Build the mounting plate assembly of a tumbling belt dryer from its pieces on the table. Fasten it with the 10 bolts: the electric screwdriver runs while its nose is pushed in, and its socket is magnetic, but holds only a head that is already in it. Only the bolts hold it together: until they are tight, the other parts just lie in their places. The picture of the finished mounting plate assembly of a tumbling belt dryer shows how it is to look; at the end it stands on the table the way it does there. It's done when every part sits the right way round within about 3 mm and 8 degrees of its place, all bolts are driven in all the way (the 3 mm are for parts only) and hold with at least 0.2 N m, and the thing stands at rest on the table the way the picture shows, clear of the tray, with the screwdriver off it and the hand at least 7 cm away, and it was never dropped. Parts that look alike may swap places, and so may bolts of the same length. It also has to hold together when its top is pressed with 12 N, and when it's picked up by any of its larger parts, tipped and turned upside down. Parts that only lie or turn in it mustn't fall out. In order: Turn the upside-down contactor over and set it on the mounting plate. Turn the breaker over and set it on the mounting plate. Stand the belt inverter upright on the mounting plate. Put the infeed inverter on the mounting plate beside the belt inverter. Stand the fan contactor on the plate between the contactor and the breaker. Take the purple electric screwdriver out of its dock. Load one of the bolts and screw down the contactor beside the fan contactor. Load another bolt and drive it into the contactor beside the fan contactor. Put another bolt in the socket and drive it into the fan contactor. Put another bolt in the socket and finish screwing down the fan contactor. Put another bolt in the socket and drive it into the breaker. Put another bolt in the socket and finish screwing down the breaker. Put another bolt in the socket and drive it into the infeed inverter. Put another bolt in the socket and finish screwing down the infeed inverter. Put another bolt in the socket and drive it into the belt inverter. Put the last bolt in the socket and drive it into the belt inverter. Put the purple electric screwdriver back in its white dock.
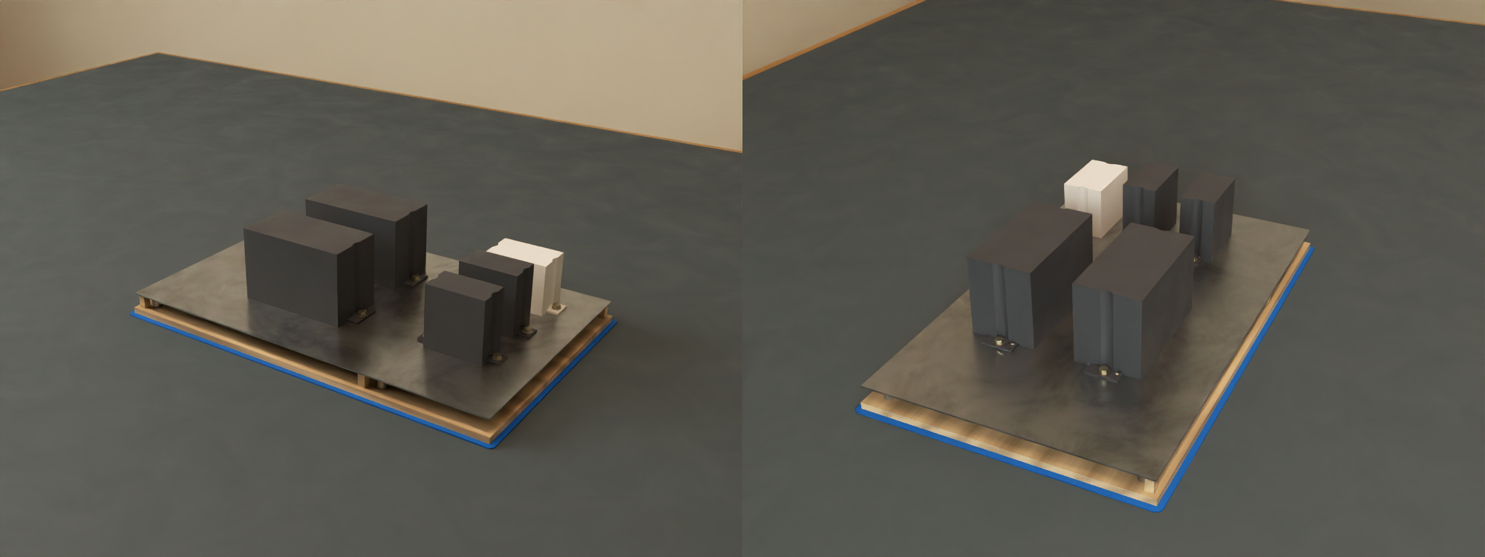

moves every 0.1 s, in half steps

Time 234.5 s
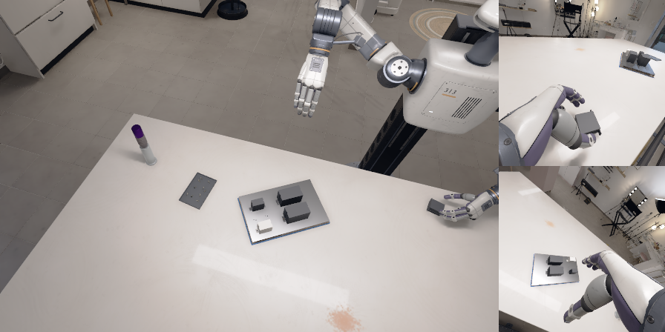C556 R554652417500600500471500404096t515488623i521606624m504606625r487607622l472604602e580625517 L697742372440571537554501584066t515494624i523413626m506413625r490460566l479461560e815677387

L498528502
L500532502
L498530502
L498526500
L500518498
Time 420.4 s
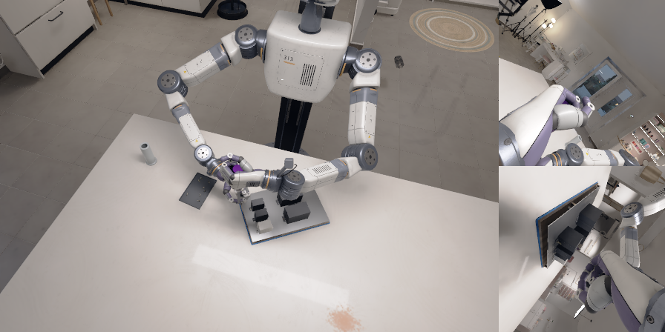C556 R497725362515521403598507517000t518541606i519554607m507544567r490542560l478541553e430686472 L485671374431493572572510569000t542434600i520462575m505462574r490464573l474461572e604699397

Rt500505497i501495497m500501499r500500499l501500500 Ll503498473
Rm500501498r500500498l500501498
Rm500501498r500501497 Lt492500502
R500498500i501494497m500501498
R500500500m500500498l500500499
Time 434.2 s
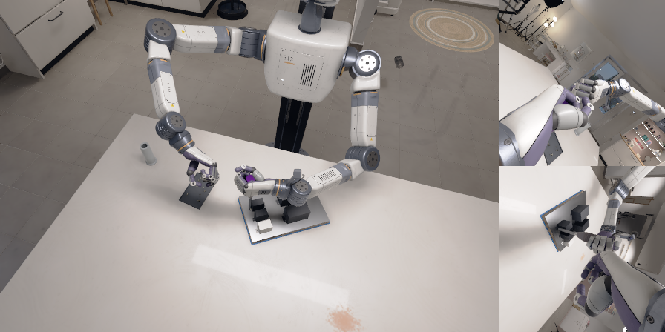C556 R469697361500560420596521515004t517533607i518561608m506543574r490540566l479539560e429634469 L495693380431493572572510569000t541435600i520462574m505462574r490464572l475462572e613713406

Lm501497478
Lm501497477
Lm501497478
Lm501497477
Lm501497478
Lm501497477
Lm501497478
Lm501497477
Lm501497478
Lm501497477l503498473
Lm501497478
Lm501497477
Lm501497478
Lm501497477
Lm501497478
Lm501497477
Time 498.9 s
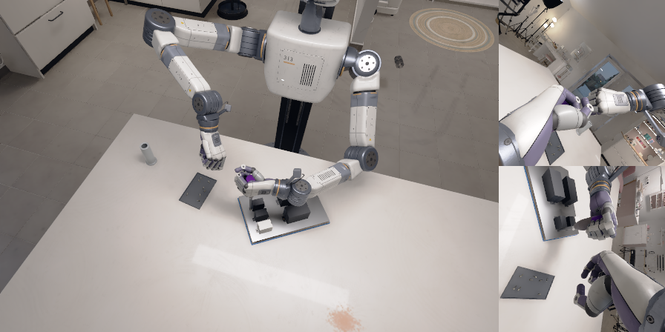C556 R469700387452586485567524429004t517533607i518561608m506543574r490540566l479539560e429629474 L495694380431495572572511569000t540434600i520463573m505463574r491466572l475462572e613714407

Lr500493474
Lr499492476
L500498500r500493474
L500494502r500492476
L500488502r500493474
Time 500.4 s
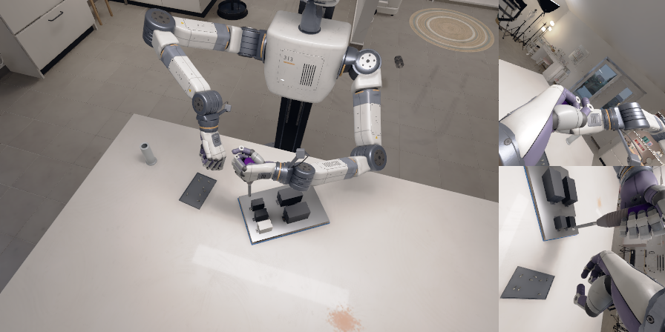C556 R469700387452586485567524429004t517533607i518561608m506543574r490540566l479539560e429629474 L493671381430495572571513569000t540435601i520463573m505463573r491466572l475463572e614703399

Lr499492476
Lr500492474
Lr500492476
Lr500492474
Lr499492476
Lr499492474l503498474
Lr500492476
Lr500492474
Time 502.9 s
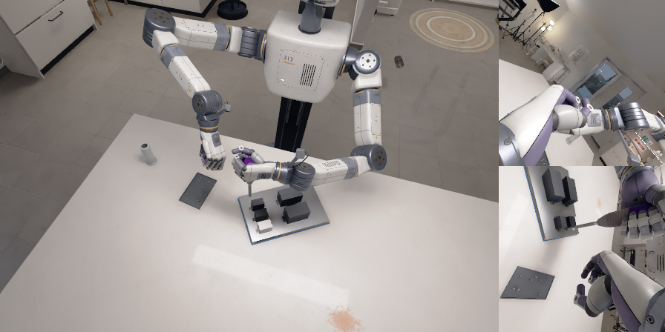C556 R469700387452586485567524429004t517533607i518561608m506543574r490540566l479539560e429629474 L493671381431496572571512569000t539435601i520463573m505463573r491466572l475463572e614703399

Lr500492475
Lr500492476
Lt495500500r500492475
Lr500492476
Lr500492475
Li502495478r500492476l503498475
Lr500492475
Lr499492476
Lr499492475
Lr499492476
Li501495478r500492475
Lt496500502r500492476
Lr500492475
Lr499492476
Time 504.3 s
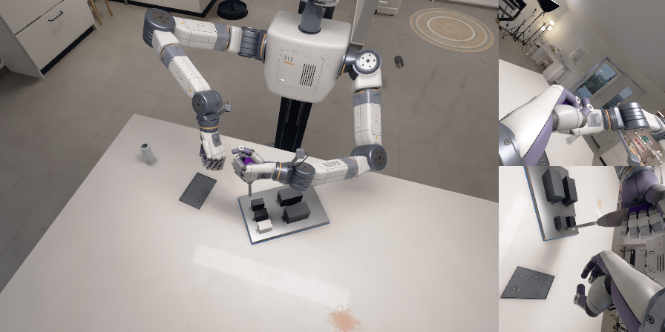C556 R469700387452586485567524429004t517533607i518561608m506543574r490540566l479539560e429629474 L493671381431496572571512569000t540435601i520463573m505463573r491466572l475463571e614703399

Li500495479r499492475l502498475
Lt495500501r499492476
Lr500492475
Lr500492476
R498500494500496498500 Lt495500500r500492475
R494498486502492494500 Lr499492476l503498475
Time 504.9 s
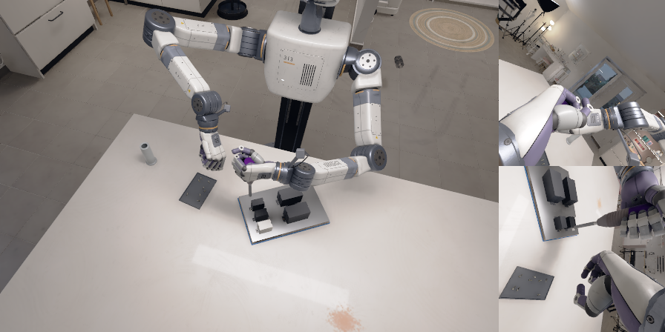C556 R469700386453587484568524431004t517533607i518561608m506543574r490540566l479539560e429629474 L493671381431496572571513569000t540435601i520463573m505463573r491466572l475463571e614703399

R486496472504486486500 Lr499492475
R481494458504480480500 Lr499492476
R477494446506474474500 Lr500492475
R473492438506470470500 Lr500492476
R471492430506466468500 Lr500492475
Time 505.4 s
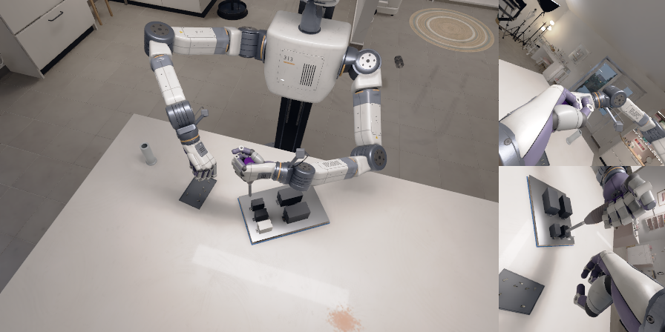C556 R464698373476595481584511447004t517533607i518561608m506543574r490540566l479539560e428637470 L493671381431496572571512569000t539435600i520463573m505463573r491466572l475463571e614703399

R471492426506464468500 Lr500492476
R475494430506468470500e535546424 Li501495478r500492475
R477494440504472474500 Lr499492476
R481496454502478480500 Lr499492475
R486498472502486488500 Lr499492476
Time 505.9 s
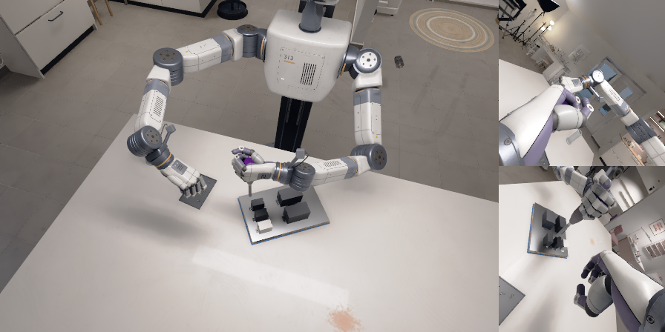C556 R459697358503598483595492470004t517533607i518561608m506543574r490540566l479539560e436649452 L493671381431496572571512569000t539435600i520463573m505463573r490467572l475463571e614702399

R492498486500494494500 Lm500496478r500492475
Lr500492476
Lr500492475
Lt495500502r499492476
Lr499492475
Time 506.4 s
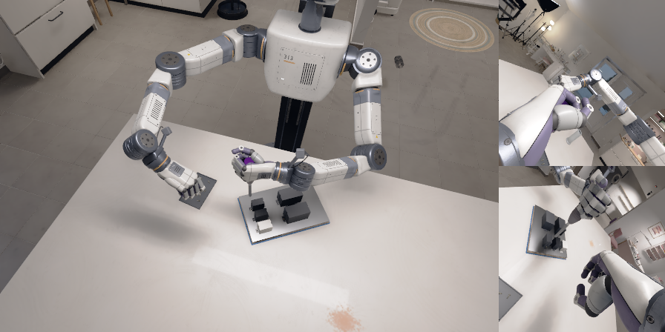C556 R459697357505598483595490472004t517533607i518561608m506543574r490540566l479539560e439651449 L493671381431496572571512569000t539435601i520463573m505463573r490467572l475463571e614702399

Lr499492476
Lr500492475
Lr500492476
Lr500492475
Lt495499500r499492476
Lr499492475
Lr499492476
Lm501496478r500492475
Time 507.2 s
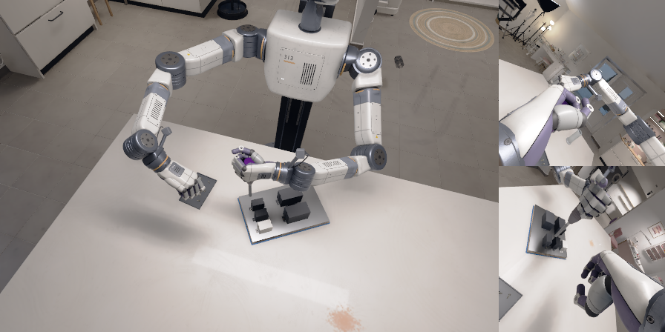C556 R459697357505598483595490472004t517533607i518561608m506543574r490540566l479539560e439650449 L493671381431496572571512569000t539435601i520463573m505463573r490467572l475463571e614702399

Lr500492476
Lr500492475
Lr500492476
Lr500492475
Lt494499500r499492476
Lr499492475
Lr499492476
Lr500492475
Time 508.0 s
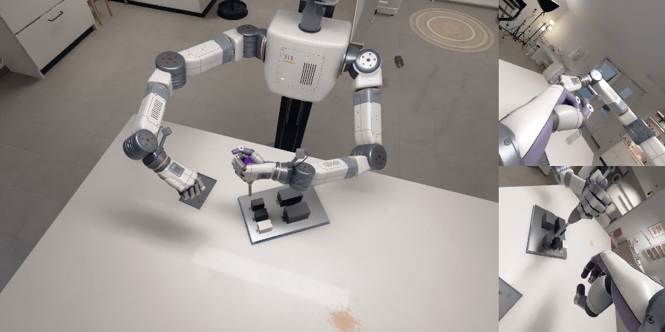C556 R459697357505598483595490472004t517533607i518561608m506543574r490540566l479539560e439650449 L493671381431496572571512569000t539434601i520463573m506463573r490467572l475463571e614702399

Lr500492476
Lt495500500r500492475
Lr499492476
Lm500496478r499492475
Lr499492476
Lt496500502r500492475
Lr500492476
Lr500492475
Lr499492476
Lr499492475
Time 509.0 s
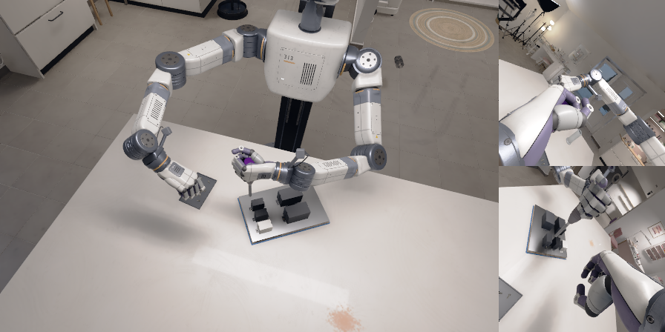C556 R459697357505598483595490472004t517533607i518561608m506543574r490540566l479539560e439650449 L493671381431496572571512569000t539435601i520463573m505463573r490467572l475463571e614702399

Lr499492476
Lr500492475
Lr500492476
Lr500492475
Lr500492476
Lr500492475
Lm501496478r499492476
Lr499492475
Lr499492476
Lr500492475
Lr500492476
Lr500492475
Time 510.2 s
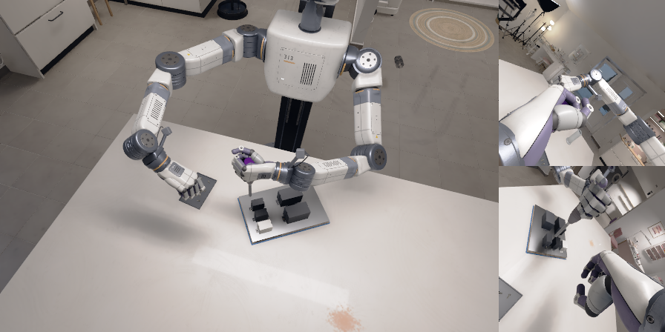C556 R459697357505598483595490472004t517533607i518561608m506543574r490540566l479539560e439650449 L493671381431496572571512569000t539435601i520463573m506463573r491467572l475463571e614702399

Lr499492476
Lr499492475
Lr499492476
Lr500492475
Lt495500500r500492476
Lr500492475
Lr499492476
Lr499492475
Lm500496478r499492476
Lr500492475
Lt495500502r500491476
Lr500492475
Lr499492476
Lr499492475
Lr499492476
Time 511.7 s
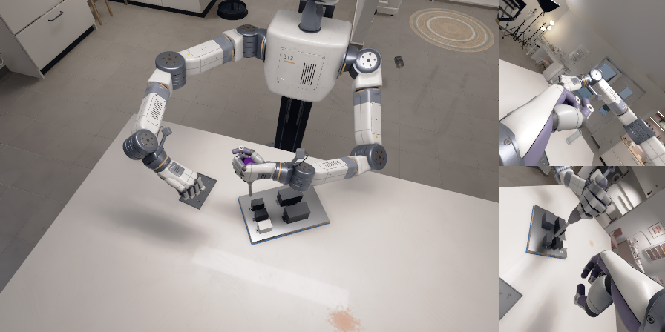C556 R459697357505598483595490472004t517533607i518561608m506543574r490540566l479539560e439650449 L493671381431496572571512569000t539435601i520463573m505463573r490467572l475463571e614702399

Lr500492475
Lr500491476
Lr500492475
R506500502500502498500 L500506500498500500500r499491476
R512502504498504496500 L500518498r499492475
R524508506498510492500 L498534498r499491476
R536512508496514488500 L500546498500502502500r500492475
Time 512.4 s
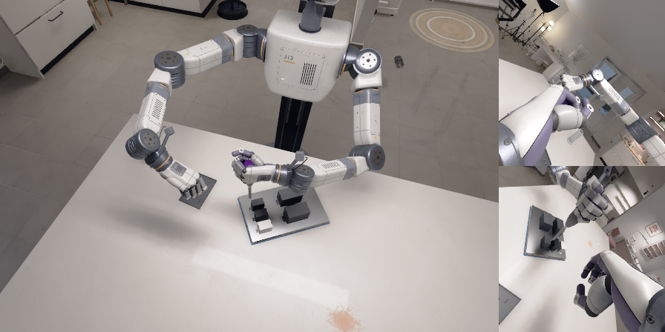C556 R461698358507598482594488468004t517533607i518561608m506543574r490540566l479539560e437651451 L493674380431496572571513569000t539435601i520463573m505463573r491467572l475463571e613705400

R544512511496516484500 L502552500t496499500m501496478r500491476
R544510511496518484500 L504556500r500492475
R534506508496514488500 L506548502r499491476
R524504506498510490500 L508544502r499492475
R514502502 L506536502r499491476
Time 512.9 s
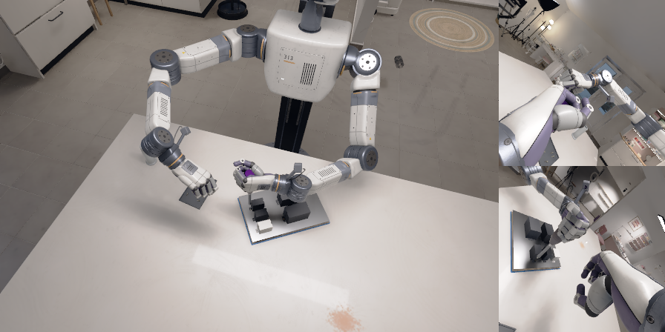C556 R471700359515596478587476458004t517533607i518561608m506543574r490540566l479539560e432654458 L494687380431495573571514569000t539435601i520463573m506463573r491467572l475463571e612712406

L502530502r500492475
R500500502498500500500 L502518500r500491476
R500500502 L502512500r500492475
Lr499491476
L500502502t495499500r499492475
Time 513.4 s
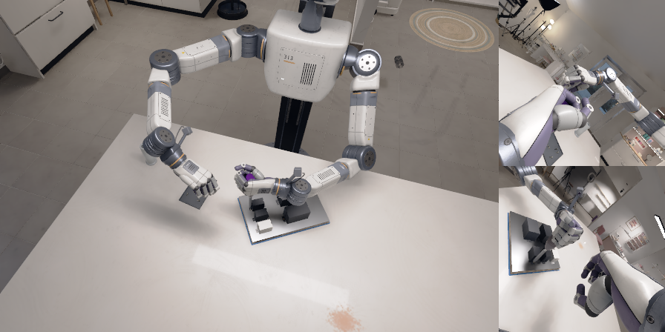C556 R471700360516596477587475457004t517533607i518561608m506543574r490540566l479539560e431655458 L495692380431494573571514569000t539435601i520463573m506463573r491467572l475463571e611715408

Lr499491476
Lr499492475
Lr499491476
Lm500496478r500492475
Lr500491476
Lt495500501r500492475
Lr499491476
Lr499492475
Lr499491476
Lr499492475
Lr499491476
Lr500492475
Lr500491476
Lr500492475
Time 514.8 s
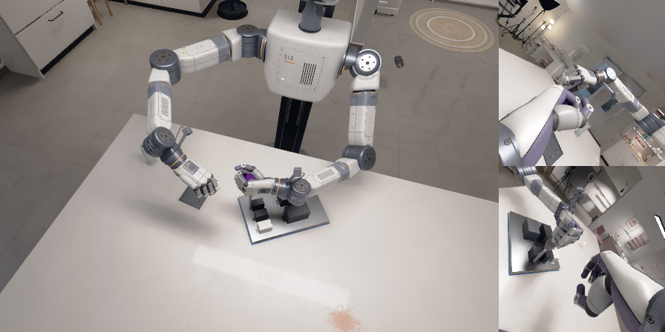C556 R471700360516596477587475457004t517533607i518561608m506543574r490540566l479539560e432655458 L495692380431495573572514569000t539435601i520463573m505463573r491467571l475463571e611715409

Lr499491476
Lr499492475
Lr499491476
Lr500492475
Lm501496478r500491476
Lr500492475
Lr499491476
Lr499492475
Lr499491476
Lr499492475
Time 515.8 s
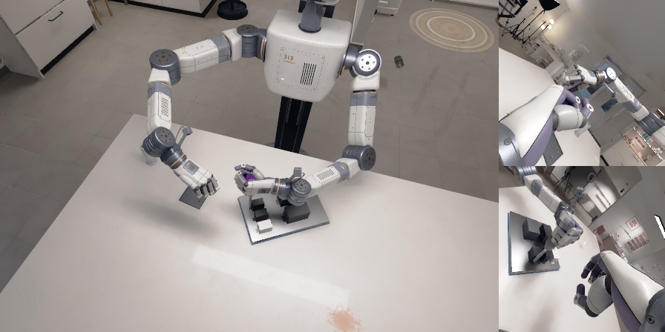C556 R471700360516596477587475457004t517533607i518561608m506543574r490540566l479539560e432655458 L495692380431495573572514569000t539435601i520463573m506463573r491467571l475463571e611715409

Lr499491476
Lr499491475
Lr500491476
Lr500491475
Lr499491476
Lr499492475
Lr499491476
Lm500496478r500491475
Lr500491476
Lr499491475
Lr499491476
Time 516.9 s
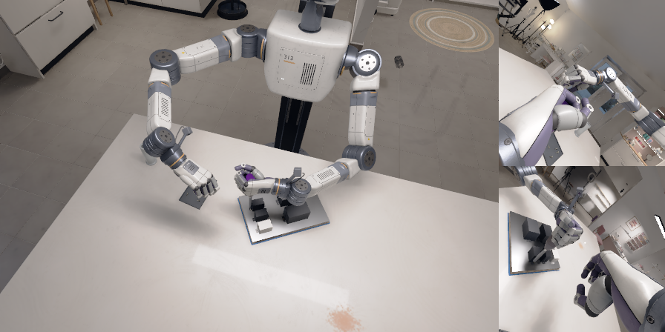C556 R471700360516596477587475457004t517533607i518561608m506543574r490540566l479539560e432655458 L495692380431495573572514569000t539435601i520463573m505463573r491467571l475463571e611715409

Lr499491475
Lt496500502r499491476
Lr499491475
Lr499491476
Lr500491475
Lt495499500r500491476
Lr500491475
Lt495499499r499491476
Lr499491475
Lr499491476
Lr499491475
Lr499491476
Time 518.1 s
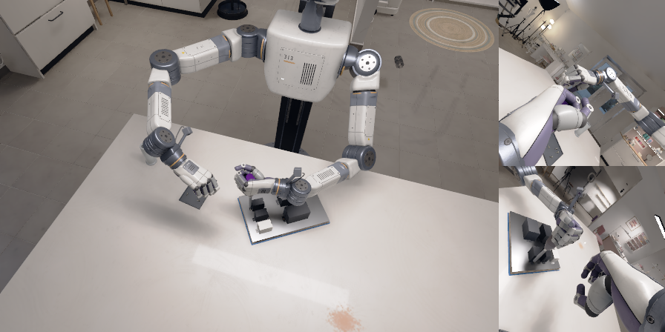C556 R471700360516596477587475457004t517533607i518561608m506543574r490540566l479539560e432655458 L495692380431495573572514569000t539435600i520463573m505463573r491467571l475463571e611715409

Lr499491475
Lr499491476
Lm501496478r500491475
Li500495479r500491476
Lt495500501r500491475
hold
Lr499491476
hold
Lr499491475
hold
Lt495500502
L500500500r499491476
L500502498
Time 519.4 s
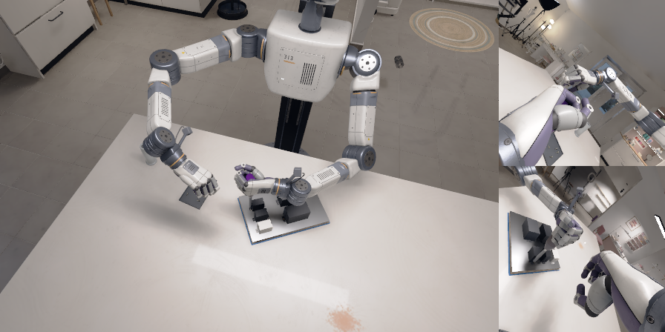C556 R471700360516596477587475457004t517533607i518561608m506543574r490540566l479539560e432655458 L495693380431495573572514569000t539435601i520463573m506463573r491467571l475464571e611715409

L502502498i501495479r499491475
L502504498r499491476
L502504498t495499500
L500504500m500496478r500491475
L500502500r500491476e504496496
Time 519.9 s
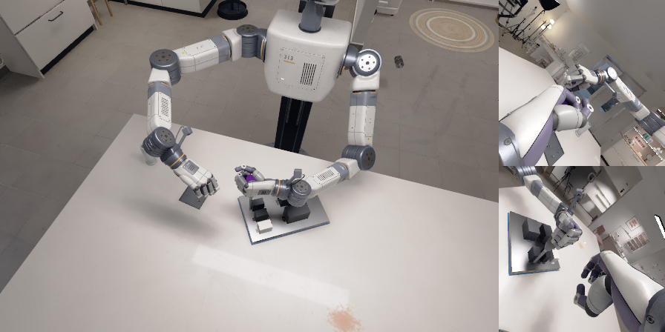C556 R471700360516596477587475457004t517533607i518561608m506543574r490540566l479539560e432655458 L495694380431494573572514569000t539435601i520463573m505463573r491467571l475464571e611715409

L500502500
Lr499491475
L500504500r499491476
L500506500
Lt496499500r499491475
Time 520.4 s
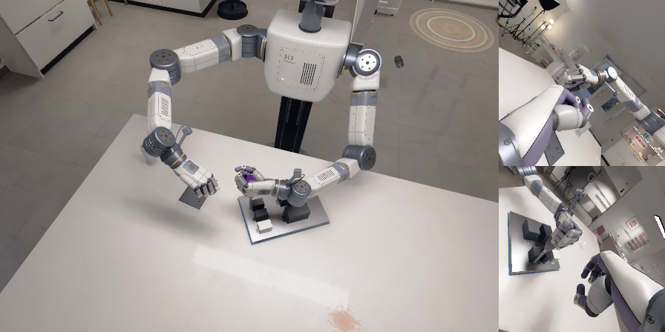C556 R471700360516596477587475457004t517533607i518561608m506543574r490540566l479539560e432655458 L495694380431495573572514568000t539435601i520463573m505463573r491467571l475464571e611715408

L500508498r499491476
L498508498
L500500500r499491475
Lt495499500r499491476
L502500498500500500500
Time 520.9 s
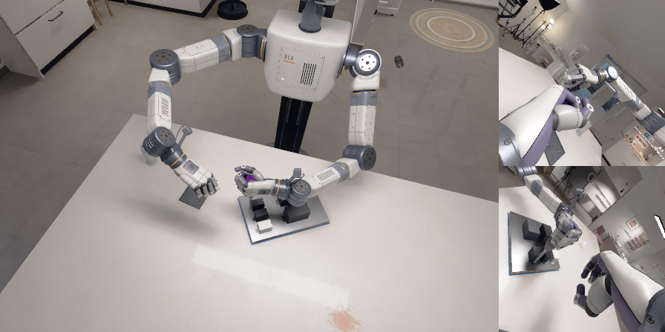C556 R471700360516596477587475457004t517533607i518561608m506543574r490540566l479539560e432655458 L495694380431496573572514568000t539435601i520463573m505463573r491467571l475464571e611715408

Lr500491475
Lr500491476
hold
L500502500r499491475
Lr499491476
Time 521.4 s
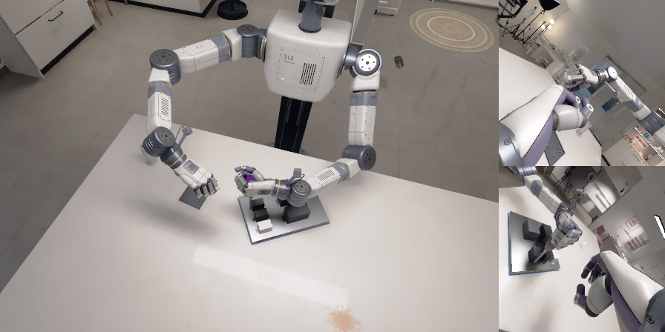C556 R471700360516596477587475457004t517533607i518561608m506543574r490540566l479539560e432655458 L495694380431495573572514568000t539435601i520463573m505463573r491467571l475464571e611715408

hold
Lr499491475
Lm501496478r499491476
hold
Lr499491475
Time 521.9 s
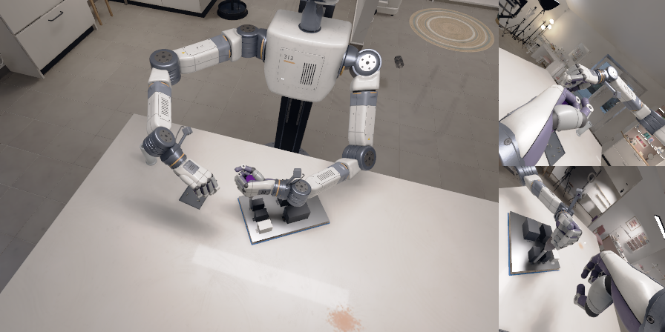C556 R471700360516596477587475457004t517533607i518561608m506543574r490540566l479539560e432655458 L495694380431496573572514568000t539435601i520463573m506463573r491467571l475464571e611715408

Lr499491476
hold
Lr499491475
Lr499491476
hold
Lt495500501r500491475
Lr500491476
hold
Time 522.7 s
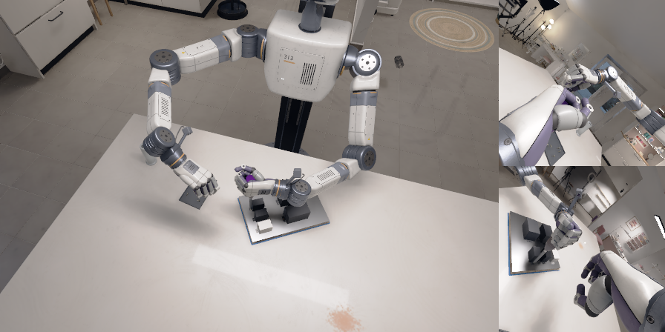C556 R471700360516596477587475457004t517533607i518561608m506543574r490540566l479539560e432655458 L495694380431496573572514568000t539435601i520463573m506463573r491467571l475464571e611715408

Lr499491475
Lm500496478r499491476
hold
Lr499491475
Lr499491476
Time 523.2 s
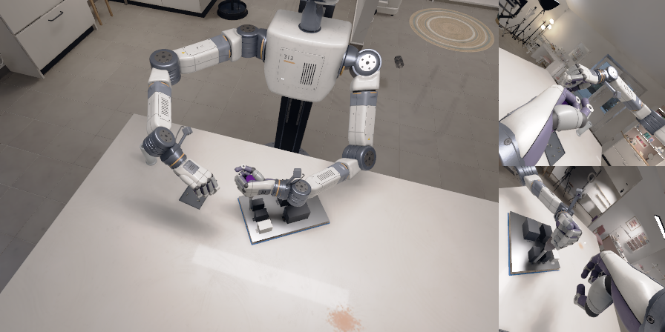C556 R471700360516596477587475457004t517533607i518561608m506543574r490540566l479539560e432655458 L495694380431496573572514568000t539435601i520463573m505464573r491467571l475464571e611715408

hold
Lr499491475
Lr499491476
hold
L500498500r499491475
L500496500r499491476
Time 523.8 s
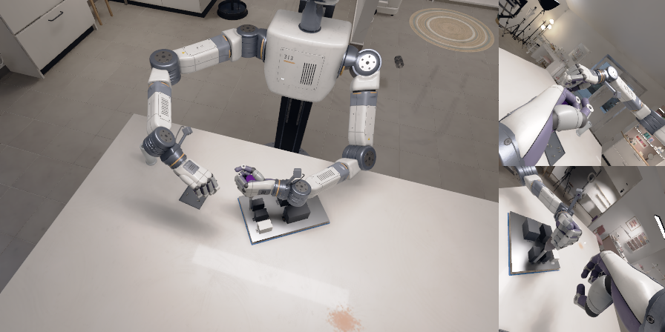C556 R471700360516596477587475457004t517533607i518561608m506543574r490540566l479539560e432655458 L495694380431496573572514568000t539435601i520463573m505464573r491467571l475464571e611715408

L500492500
L500488500r500491475
L500486500r500491476
L498490500
L498494500r499491475
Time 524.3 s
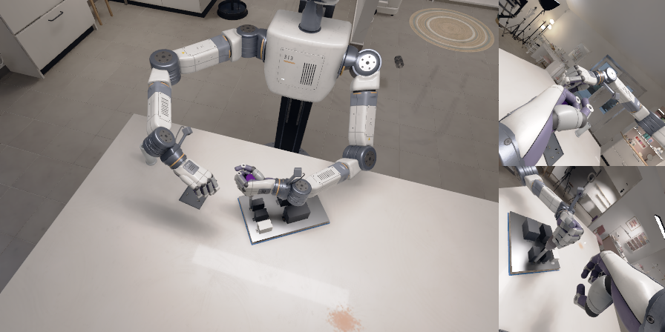C556 R471700360516596477587475457004t517533607i518561608m506543574r490540566l479539560e432655458 L495692380431495573572514569000t539435601i520463573m505464573r491467571l475464571e611714408

Lt496499501r499491476
L500496500
Lr499491475
Lr499491476
hold
